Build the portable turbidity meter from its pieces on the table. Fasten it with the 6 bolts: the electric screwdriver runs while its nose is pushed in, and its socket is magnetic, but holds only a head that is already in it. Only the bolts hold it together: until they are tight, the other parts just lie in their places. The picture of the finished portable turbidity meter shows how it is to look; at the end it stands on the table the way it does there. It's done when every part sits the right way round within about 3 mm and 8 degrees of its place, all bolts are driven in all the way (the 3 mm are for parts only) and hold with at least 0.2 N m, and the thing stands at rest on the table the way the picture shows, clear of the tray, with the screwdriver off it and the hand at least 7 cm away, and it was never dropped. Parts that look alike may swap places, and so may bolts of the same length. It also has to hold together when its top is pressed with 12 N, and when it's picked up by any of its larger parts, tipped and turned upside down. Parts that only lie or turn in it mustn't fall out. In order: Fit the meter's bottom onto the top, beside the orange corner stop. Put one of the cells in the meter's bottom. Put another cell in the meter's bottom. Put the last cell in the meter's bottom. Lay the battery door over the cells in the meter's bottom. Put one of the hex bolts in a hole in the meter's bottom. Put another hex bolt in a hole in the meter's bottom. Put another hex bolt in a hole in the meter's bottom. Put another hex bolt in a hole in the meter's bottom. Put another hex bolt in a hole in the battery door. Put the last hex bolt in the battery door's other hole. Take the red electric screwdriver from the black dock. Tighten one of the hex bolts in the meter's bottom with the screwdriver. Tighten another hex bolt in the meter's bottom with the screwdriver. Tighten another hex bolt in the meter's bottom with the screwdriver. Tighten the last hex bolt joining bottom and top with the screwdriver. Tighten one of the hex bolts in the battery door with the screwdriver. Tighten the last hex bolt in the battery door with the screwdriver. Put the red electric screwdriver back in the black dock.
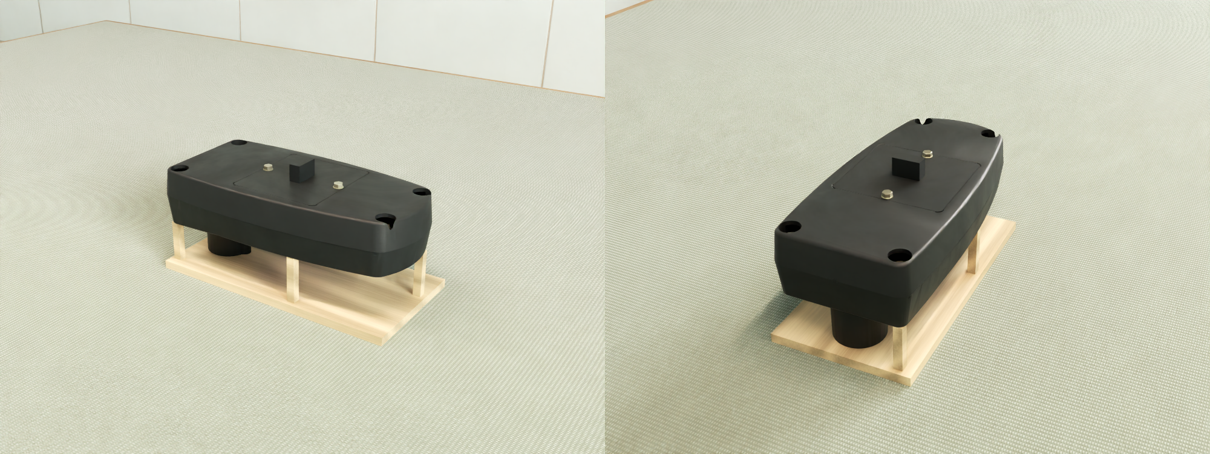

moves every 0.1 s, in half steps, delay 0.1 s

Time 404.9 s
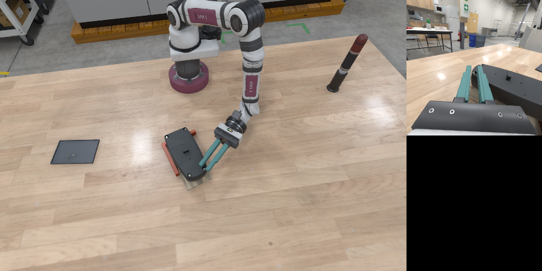C556 R494653326441513420420500559014

hold
hold
hold
hold
hold
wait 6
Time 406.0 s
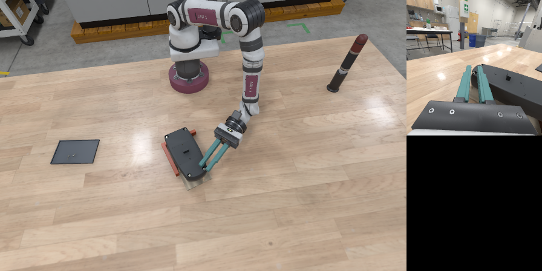C556 R494653326441513420420500559014

hold
hold
hold
hold
hold
hold
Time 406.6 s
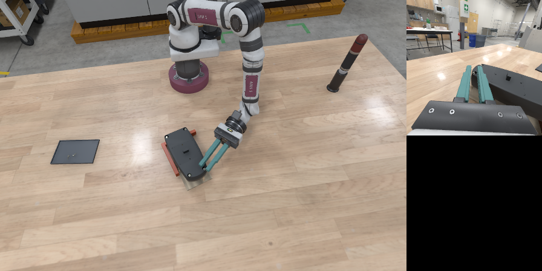C556 R494653326441513420420500559014

hold
hold
hold
hold
hold
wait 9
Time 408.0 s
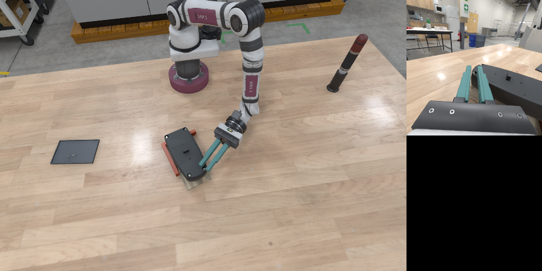C556 R494653326441513420420500559014

hold
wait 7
R498498501499500498500
R492488501499504496500
R480478504497510493500
R455468511493522483500
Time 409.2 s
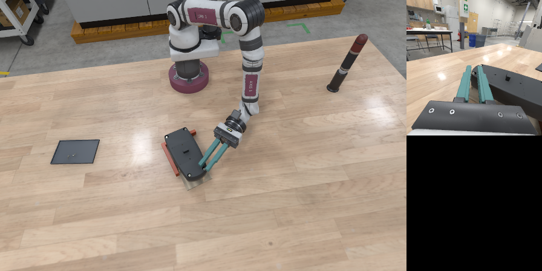C556 R493652326440514421421502561014

R428466519489532472500
R404472524485542463500
R391482528483550457497
R383490531483554455507
R382496529484554455500
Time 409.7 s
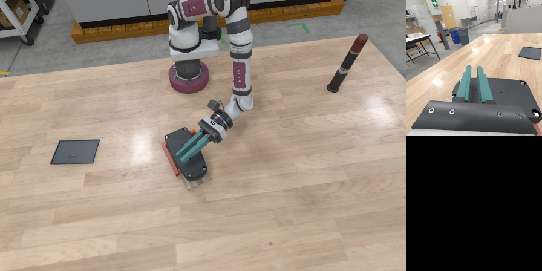C556 R471645331423527442450530581011

R384502526485554456500
R385506525483554457500
R386508527483554455500
R388510526483554455500
R390510526484554455500
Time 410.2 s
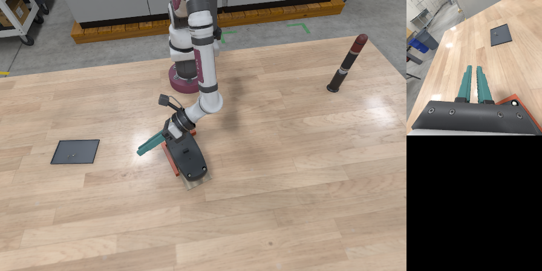C556 R441646338420554475508551586011

R392512525484552455500
R392514525483552455500
R394514524483552455500
R395518522483552455500
R397522521483552455500
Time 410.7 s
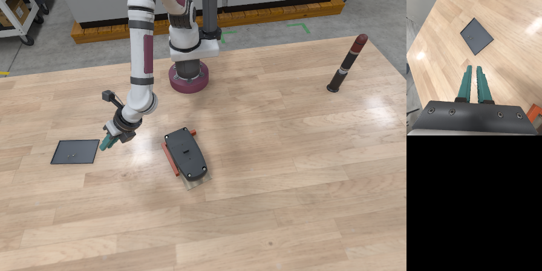C556 R413650344442582498564547561011

R398524518483552457500
R399528516483552457500
R400532518483552455500
R404536518483550457500
R420542514484544463500
